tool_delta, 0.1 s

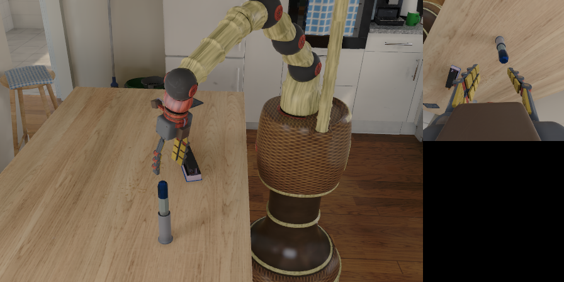R -120 671 1054, -17 97 19, -67 2 -74, 72. Base. Camera 944, 1 49 87, 100 -1 0

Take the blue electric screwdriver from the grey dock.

R502513497495514471500 B500500500
